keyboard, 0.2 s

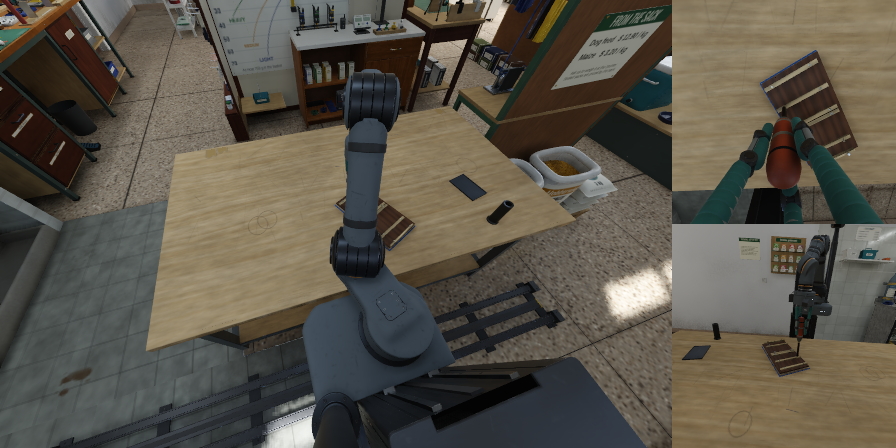R 77 619 595, 0 100 1, 55 0 84, 33. Base. Camera 798, 0 83 56, 100 0 0

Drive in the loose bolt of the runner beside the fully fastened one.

> x33
